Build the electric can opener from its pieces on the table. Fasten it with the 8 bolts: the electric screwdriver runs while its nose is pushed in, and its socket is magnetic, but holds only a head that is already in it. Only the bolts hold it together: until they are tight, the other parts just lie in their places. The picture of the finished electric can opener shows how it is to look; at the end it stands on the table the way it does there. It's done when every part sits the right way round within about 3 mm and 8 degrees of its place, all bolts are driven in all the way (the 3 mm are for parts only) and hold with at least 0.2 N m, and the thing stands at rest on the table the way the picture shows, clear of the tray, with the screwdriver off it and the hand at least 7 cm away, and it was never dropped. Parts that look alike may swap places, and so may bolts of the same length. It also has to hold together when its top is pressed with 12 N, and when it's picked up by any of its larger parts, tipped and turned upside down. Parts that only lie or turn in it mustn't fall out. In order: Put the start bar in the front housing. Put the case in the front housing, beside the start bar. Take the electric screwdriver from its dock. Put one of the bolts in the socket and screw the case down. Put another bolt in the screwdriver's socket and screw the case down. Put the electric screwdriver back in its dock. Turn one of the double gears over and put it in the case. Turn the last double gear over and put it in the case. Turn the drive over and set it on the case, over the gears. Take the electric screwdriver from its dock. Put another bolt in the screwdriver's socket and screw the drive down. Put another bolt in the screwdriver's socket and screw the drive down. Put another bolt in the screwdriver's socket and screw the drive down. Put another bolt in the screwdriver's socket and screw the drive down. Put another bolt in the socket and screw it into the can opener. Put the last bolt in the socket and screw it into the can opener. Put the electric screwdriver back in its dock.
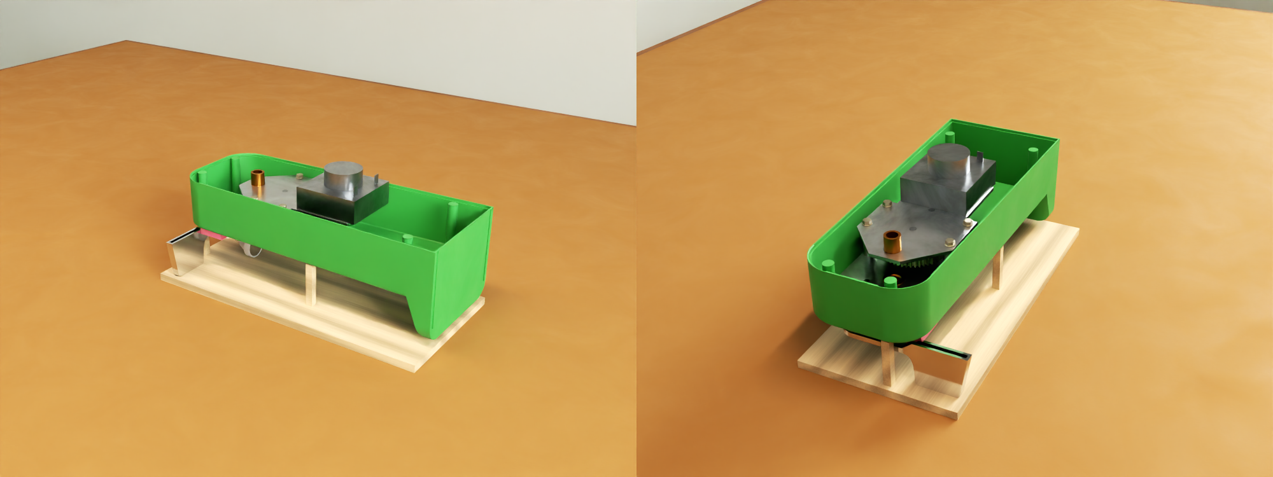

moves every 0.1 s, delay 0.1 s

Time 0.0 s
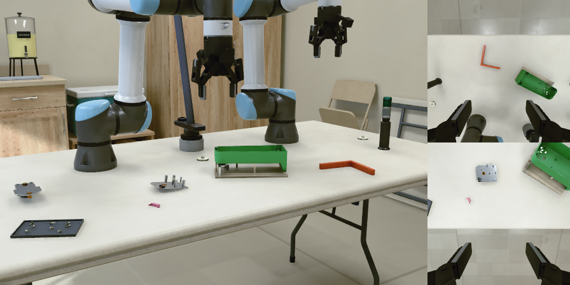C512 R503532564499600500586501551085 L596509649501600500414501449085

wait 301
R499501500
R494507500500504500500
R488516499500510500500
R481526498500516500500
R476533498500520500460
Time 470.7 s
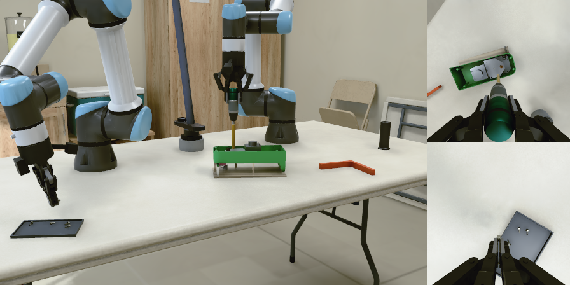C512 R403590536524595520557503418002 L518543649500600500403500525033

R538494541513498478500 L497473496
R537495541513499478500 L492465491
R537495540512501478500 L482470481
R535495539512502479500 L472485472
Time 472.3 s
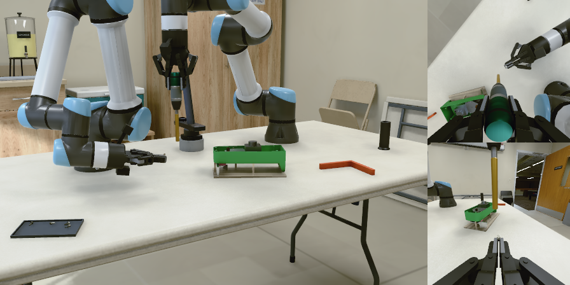C512 R464581599595512528528499404002 L471529601501600501403501525033

R513498505 L497510497
hold
hold
L500498501
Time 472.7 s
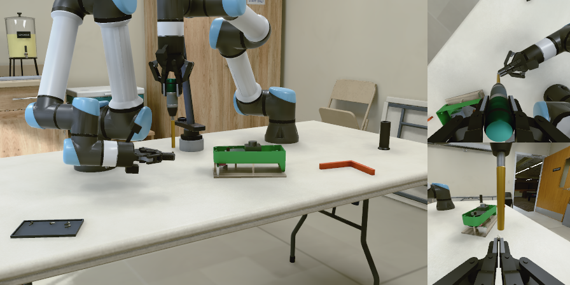C512 R467581600596511527527499404002 L470531600500600500403500525033

R500500500
L500499500
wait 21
L500500500
L500501501
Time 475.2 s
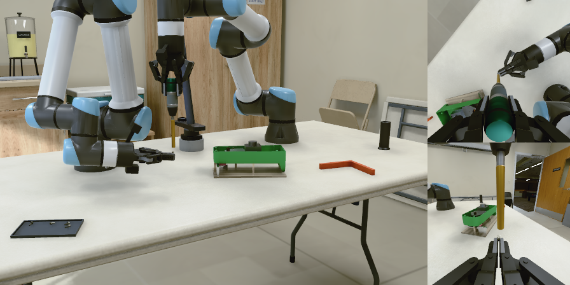C512 R467581600596511527527499404002 L470531600500600500403500525033

L500501502
L500501502
hold
L501501501
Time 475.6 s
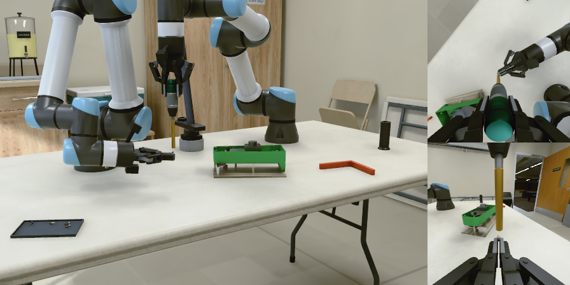C512 R467581600596511527527499404002 L470532601500600500403500525033

hold
L500499500
hold
hold
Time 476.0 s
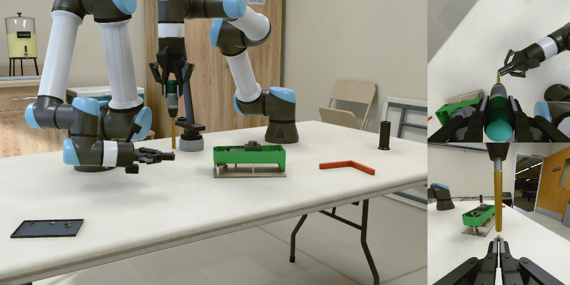C512 R467581600596511527527499404002 L470532601500600500403500525033

hold
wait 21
L500501500
L500504500
L500505500
